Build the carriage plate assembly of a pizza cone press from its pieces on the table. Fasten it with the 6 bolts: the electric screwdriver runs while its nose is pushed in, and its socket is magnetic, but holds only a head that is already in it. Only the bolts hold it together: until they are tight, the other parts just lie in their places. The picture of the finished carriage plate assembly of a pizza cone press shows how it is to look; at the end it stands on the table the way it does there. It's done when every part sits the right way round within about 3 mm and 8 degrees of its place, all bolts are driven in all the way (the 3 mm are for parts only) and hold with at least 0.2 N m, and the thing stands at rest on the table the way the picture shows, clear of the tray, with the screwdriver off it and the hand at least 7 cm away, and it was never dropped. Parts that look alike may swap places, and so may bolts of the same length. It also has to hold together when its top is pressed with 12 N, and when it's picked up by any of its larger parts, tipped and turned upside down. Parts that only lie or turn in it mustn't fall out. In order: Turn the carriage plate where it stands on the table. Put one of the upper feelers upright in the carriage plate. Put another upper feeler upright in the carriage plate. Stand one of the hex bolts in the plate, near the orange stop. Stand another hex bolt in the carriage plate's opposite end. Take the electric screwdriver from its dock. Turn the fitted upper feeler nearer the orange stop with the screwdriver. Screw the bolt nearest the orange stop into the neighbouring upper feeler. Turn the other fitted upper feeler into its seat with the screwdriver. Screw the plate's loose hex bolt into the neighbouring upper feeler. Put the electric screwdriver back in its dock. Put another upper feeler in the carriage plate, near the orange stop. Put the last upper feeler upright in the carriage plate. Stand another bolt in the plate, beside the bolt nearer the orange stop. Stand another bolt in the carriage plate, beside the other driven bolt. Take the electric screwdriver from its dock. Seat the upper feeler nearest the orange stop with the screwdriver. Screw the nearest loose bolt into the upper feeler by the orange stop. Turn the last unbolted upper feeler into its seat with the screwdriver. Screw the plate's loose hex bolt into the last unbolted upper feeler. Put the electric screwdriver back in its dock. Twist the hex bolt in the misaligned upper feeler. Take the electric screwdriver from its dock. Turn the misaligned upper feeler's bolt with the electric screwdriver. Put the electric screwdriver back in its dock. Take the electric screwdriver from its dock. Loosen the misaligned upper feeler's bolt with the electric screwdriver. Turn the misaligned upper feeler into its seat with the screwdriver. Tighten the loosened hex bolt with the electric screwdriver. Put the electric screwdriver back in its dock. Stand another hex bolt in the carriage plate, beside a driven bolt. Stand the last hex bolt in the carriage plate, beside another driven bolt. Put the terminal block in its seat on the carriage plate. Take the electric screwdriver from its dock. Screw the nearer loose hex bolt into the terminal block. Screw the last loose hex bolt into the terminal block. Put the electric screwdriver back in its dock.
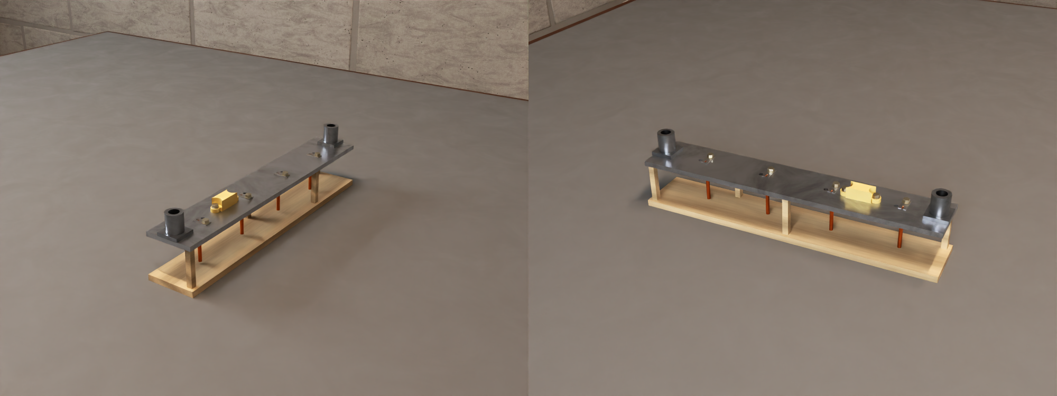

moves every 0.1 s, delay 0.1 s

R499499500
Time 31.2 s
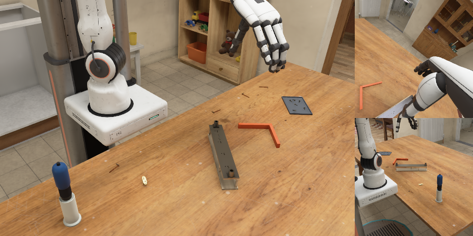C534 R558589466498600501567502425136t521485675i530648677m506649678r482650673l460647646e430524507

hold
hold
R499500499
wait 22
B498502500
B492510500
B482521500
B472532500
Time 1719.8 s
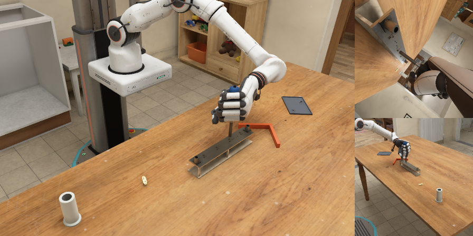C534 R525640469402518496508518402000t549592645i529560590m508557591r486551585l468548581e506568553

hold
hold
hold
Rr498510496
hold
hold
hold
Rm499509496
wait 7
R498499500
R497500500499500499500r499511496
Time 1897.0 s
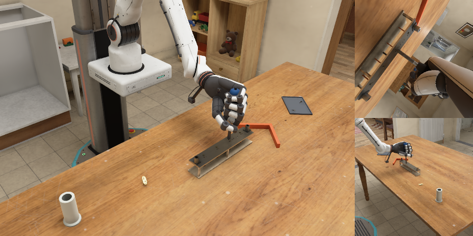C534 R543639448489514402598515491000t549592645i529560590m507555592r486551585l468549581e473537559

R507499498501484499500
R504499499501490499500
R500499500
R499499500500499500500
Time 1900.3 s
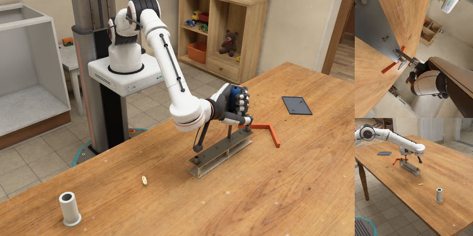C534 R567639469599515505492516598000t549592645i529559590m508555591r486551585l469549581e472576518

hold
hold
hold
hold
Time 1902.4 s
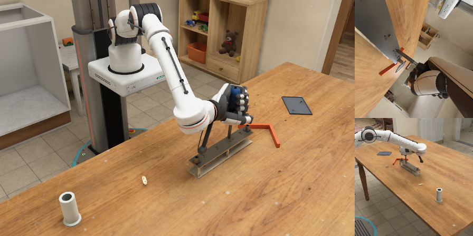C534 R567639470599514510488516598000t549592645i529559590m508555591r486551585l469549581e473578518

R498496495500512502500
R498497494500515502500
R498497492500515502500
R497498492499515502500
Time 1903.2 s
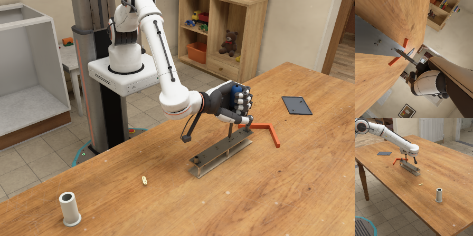C534 R566637462595515473525516596000t549592645i529559590m508555591r486551585l469549581e467560526

R495498494501514502500
R495499495501514501500
R494499495500514501500
R494499495500514501500
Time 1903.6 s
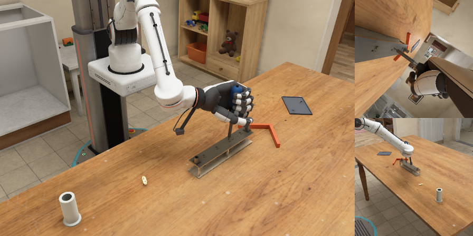C534 R564638458587516453545516588000t549592645i529559590m508555591r486551585l469549581e465553532

R494497496501514501500
R494498497501514501500
R493498496500514501500
R493499497501515501500
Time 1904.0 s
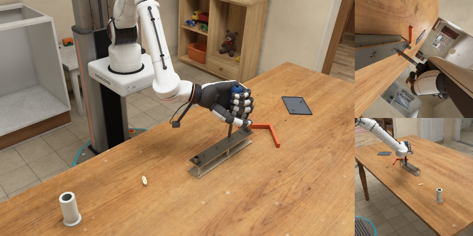C534 R562637454575516435563516576000t549592645i529559590m508555591r486551585l469549581e464547538

R493498497501515501500m499511496
R493499498501514501500r499511496
R492499497501514501500
R492498497500514501500
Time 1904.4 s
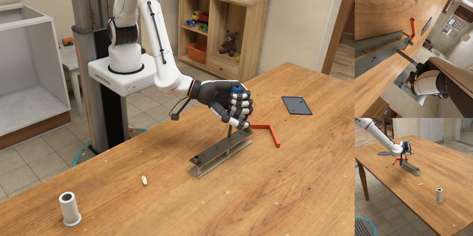C534 R558638451559517421578516561000t549592645i529559590m508555591r486551585l469549581e464542544

R492497498500514500500i499500495
R492498499501514500500
R491499499501515500500
R492498500500514500500
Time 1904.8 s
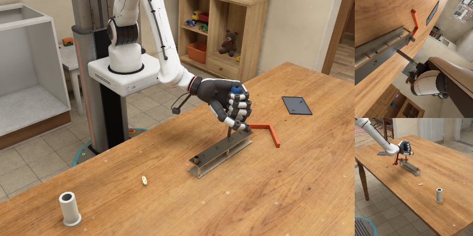C534 R554638449540517410589516543000t549592645i529559590m508555591r487551585l469549581e465539549

R492498501500514501500m499512497
R492497501501515500500
R493498501501515500500r498511496
R493498501500514500500
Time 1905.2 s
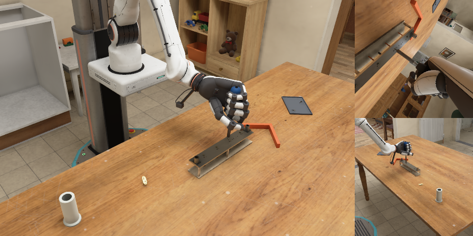C534 R550638448523517404595516526000t549592645i529559590m508555591r487551585l469549581e466537554

R493498501500514500500
R493497501500515500500
R493496502500515500500
R492496503500515500500
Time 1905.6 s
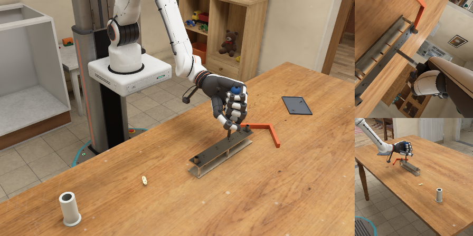C534 R545638447499517401599516502000t549592645i529559590m507555591r486551585l469549581e470536558

R492497502500515500500m500512497
R493497502500515500500
R493497503501515499500
R492497505500514499500
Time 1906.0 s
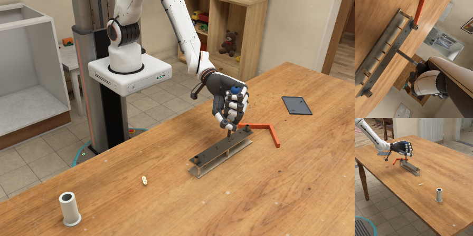C534 R540638448477517404597517480000t549592645i529559590m508555591r486551585l469549581e473536561

R492498505500514500500
R493498505500515500500
R493498505500515500500
R493498505500515500500i500501495
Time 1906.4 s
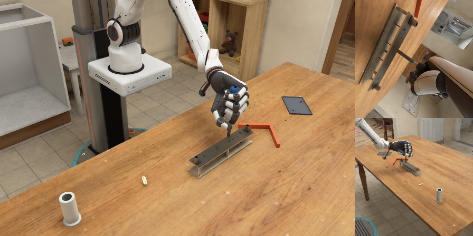C534 R536638450458518411590516460000t549592645i529559590m508555591r486551585l469548581e478538562

R494498506500515500500
R495498506500515500500
R495497505500515500500
R495497505500515499500m499512497
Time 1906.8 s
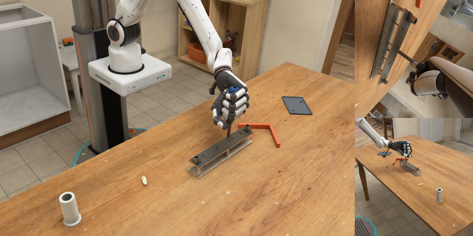C534 R532638453440518422580517442000t549592645i529560590m508555591r486551585l469548581e483541563

R496497506499515499500
R496498507499515500500
R496497507500515500500
R496497507500515500500
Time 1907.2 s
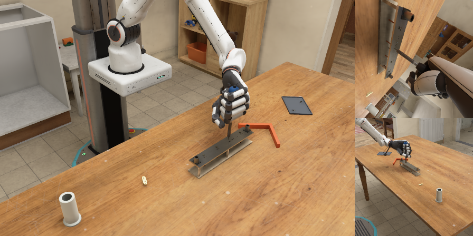C534 R529638455426518435567516428000t549592645i529560590m508555591r486551585l469548581e489545562

R496497507500515500500
R497498507499515500500
R498498507499515500500
R498498507500515500500
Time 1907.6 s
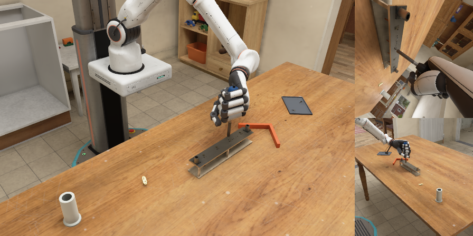C534 R526638459414518453550517415000t549592645i529560590m508555591r486551585l469548581e495551560

R498498507500516500500
R498498507499515500500
R499498506499515500500i499500495
R499498506500515500500
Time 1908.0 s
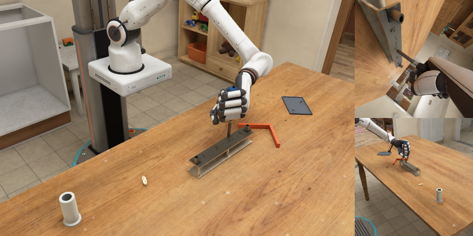C534 R525638464405517476527517405000t549592645i529560590m508555591r486551585l469548581e501558557

R500498506500513500500
R500498504499510500500
R500498502499507500500
R500498500
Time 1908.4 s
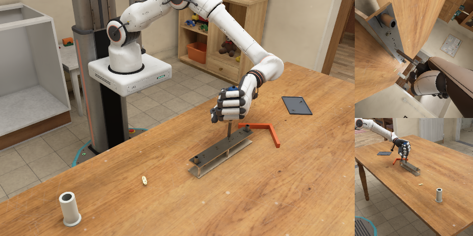C534 R524638468402517492511517402000t549592645i529559590m508555591r486551585l468548581e505566554

hold
hold
Ri500500495
hold
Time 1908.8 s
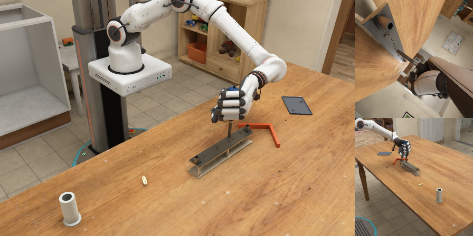C534 R525638468401517497506517402000t549592645i529559590m508555591r486551585l468548581e506567553

hold
hold
R499499500500500498500
hold
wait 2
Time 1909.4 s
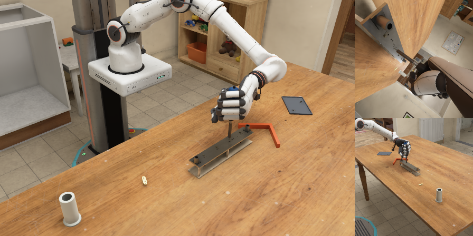C534 R525638468402517497506517402000t549592645i529559590m508555591r486551585l468548581e506567553

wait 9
Ri499500494
hold
hold
Rl501507490
hold
hold
hold
hold
hold
hold
hold
hold
Rl500506491
hold
hold
hold
hold
hold
hold
Rr499511496
hold
hold
hold
hold
hold
Ri500501495
hold
R499498500
R499497500
R499495500
R499494499500497499500
R500494497499492499500
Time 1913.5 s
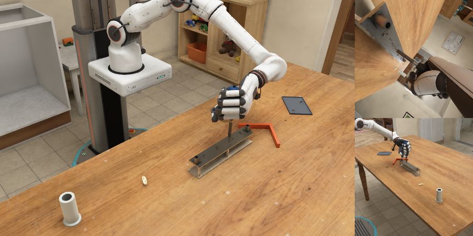C534 R525637468402517496507517402000t549592645i529560590m508555591r487551585l468548581e505567553

R501495496499487499500
R501497495500484499500
R502498493500482499500l501507491
R503497491499481498500
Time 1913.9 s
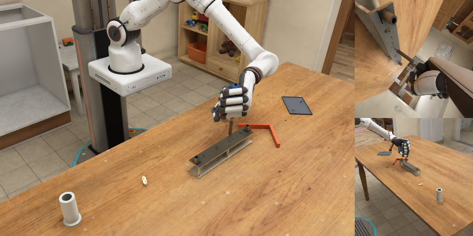C534 R526636464404516477526517405000t549592645i529560590m508555591r487551585l468548581e502560556

R504497492500481498500
R505498492500482498500
R505498493500482498500
R505497494500482498500
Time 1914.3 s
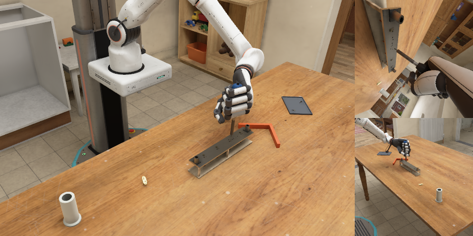C534 R529635460414516452550516415000t549592645i529560590m508555591r487551585l469549581e496551560

R505497495500482498500r498511497
R505498495500482499500i499500494
R505499494500482499500
R505499493501483498500
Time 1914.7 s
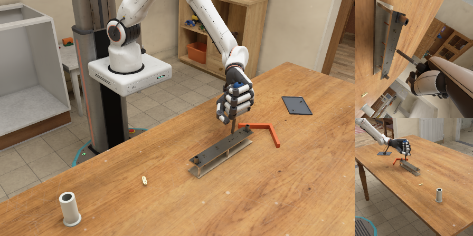C534 R534635456429515431571516431000t549592645i529560590m508555592r486551585l469549581e489544563

R506499493501483498500l500506491
R507498494501483498500
R505499495501483499500
R505499495501482499500r498510496
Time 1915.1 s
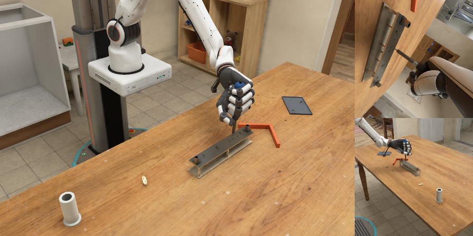C534 R538635453449516416586515451000t549592645i529560590m508555592r486551585l468549581e483540564

R505499494501482499500
R506498495501483499500
R507498496501483499500
R506499497501485498500
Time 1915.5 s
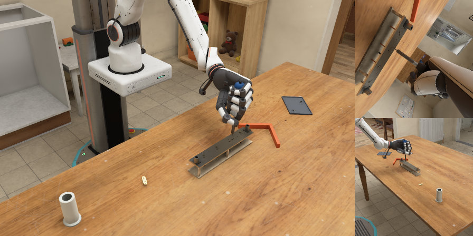C534 R543635451472515405595516474000t549592645i529559590m508555592r486551585l468548581e476537563

R503499498501489499500
R501499499502493499500
hold
hold
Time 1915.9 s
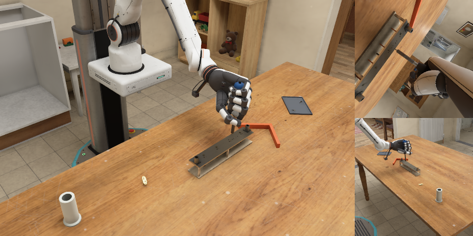C534 R545635450485516402598515488000t549592645i529559590m508555592r486551585l468548581e472535562

hold
R499499500501500500500i500500495
Rr499511496
hold
R499498501
hold
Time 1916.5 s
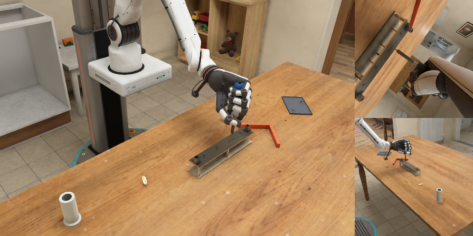C534 R545635450485516402598516488000t549592645i529559590m508555592r486551585l468548581e472535562

Rl501506490
R499499501501500500500
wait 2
R499498500
hold
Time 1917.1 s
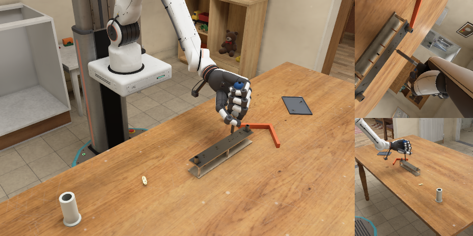C534 R545635450485516402598516488000t549592645i529559590m508555591r486551585l469548580e472535562

hold
hold
hold
hold
Ri499500495
Rl500506491
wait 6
Rr498510496
hold
Rl501507491
hold
hold
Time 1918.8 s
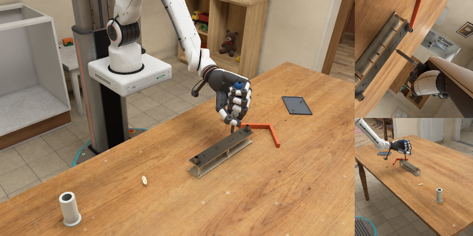C534 R545635450485516402598516488000t549592645i529559590m508555591r486551585l469548581e472535562

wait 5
Rl500506491
hold
hold
hold
hold
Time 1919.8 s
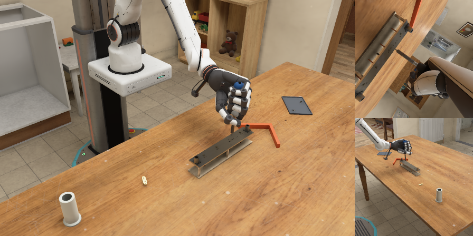C534 R545635450485516402598516488000t549592645i529559590m508555591r486551585l468548581e472535562

Ri500501494
Rm499511496r499511496
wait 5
Rm500512497
Rl501507491
hold
hold
hold
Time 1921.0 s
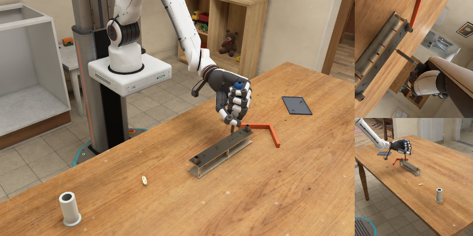C534 R545635450485516402598516488000t549592645i529560590m508555591r487551584l469549581e472535562

Ri499500495
Rm499512497
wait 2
Rl500507492
R500499500
R501500499
R501501497501499500500
R502503493502499501500
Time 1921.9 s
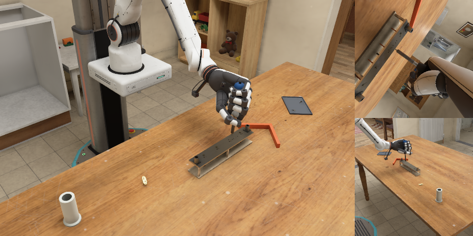C534 R545635450485516402598516488000t549592645i529559590m508555592r486551585l469549581e472535562

R503505491502499501500l500506491
R502504493
R500502497
R498500499
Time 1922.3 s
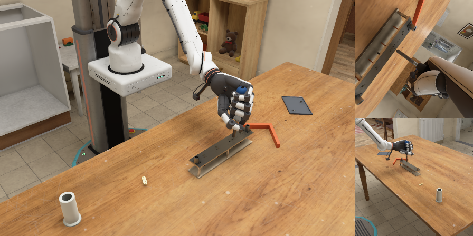C534 R547638446486517402598518489000t549592645i529559590m508555592r486551585l468549581e474537559

R498500500
hold
Rr498511496
hold
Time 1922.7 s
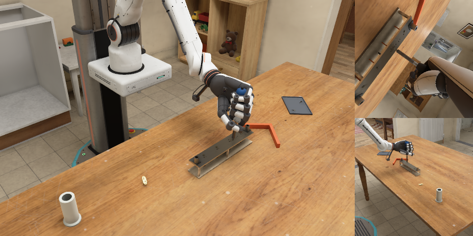C534 R546638446486517402598517489000t549592645i529559590m508555592r486551585l468549581e474537559

hold
R499498501501500500500
R499499501l501506490
R499499501501500500500
R498500501
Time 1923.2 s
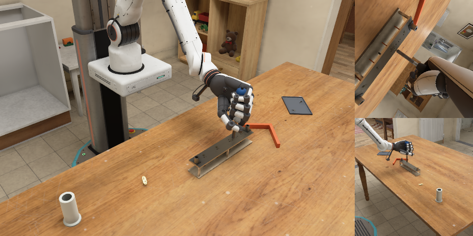C534 R546638446486517402598518489000t549592645i529559590m508555591r486551585l468549581e474537559

R498500501i500500494
R499500500
hold
hold
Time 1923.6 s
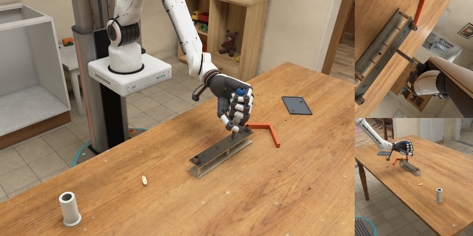C534 R546639446486518403598518489000t549592645i529559590m508555591r486551585l469548581e474537559

hold
hold
R499499501
R499499502
R499498503
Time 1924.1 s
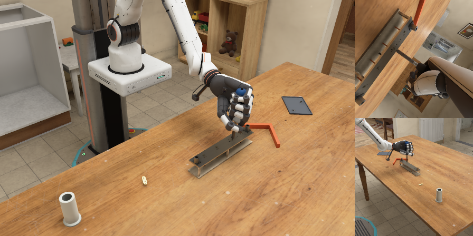C534 R546639446486518403598518490000t549592645i529559590m508555591r486551585l469548581e474537559

R499498503
R498498503
hold
R498499502i499501495
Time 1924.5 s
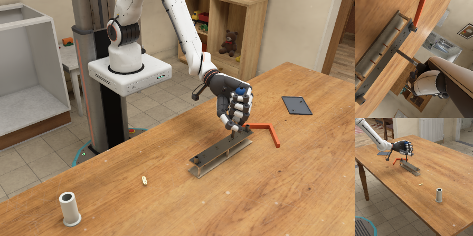C534 R546639447486518403598518490000t549592645i529559590m508555591r486551585l469548581e473537559

R498499502
R497499502
hold
R497500501
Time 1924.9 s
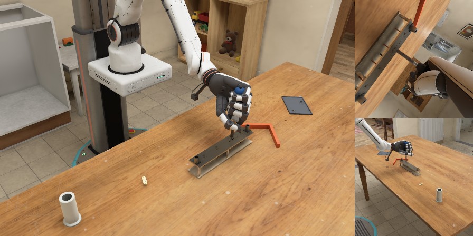C534 R545639448486518403598518489000t549592645i529559590m508555591r486551585l469548581e473537560

R497499501
hold
R498499501
R498498501
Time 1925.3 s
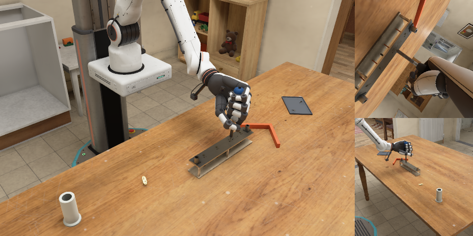C534 R545639448486518403598518489000t549592645i529560590m508555591r486551585l469548581e473536560

R497499501
hold
Ri500500495l500506491
hold
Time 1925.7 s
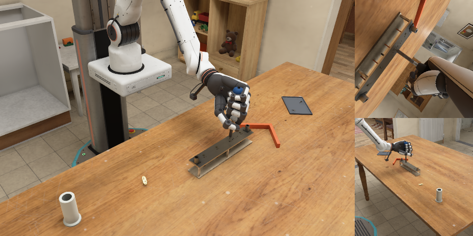C534 R544639448486518403598518489000t549592645i529559590m508555591r486551585l469548581e473536560

R498498501
hold
hold
R500499500r499511496
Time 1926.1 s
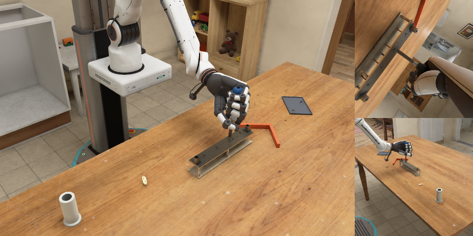C534 R544638448486518403598518489000t549592645i529559590m508555591r486551585l468548581e472536560

hold
hold
hold
hold
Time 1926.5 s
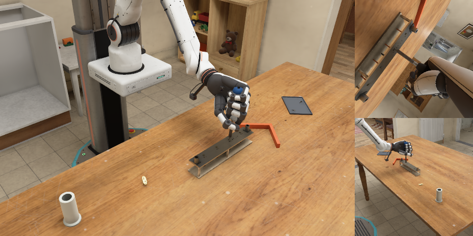C534 R544639448486518403598518490000t549592645i529559590m508555591r487551585l468548581e472536560

Rl501507491
Ri500501494
hold
hold
hold
hold
hold
Ri499500495
Rl500506491
hold
hold
hold
Rr498510496
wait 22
Ri500501494l501507491
hold
Rr499511496
hold
hold
hold
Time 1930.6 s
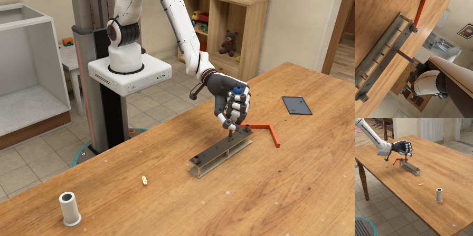C534 R544639448486518403598518490000t549592645i529560590m508555591r487551585l469549581e472536560

hold
R499498501
R499496501l500506491
R497494502499500498500i499500494
R495493504497500496500
R491495507493501493500
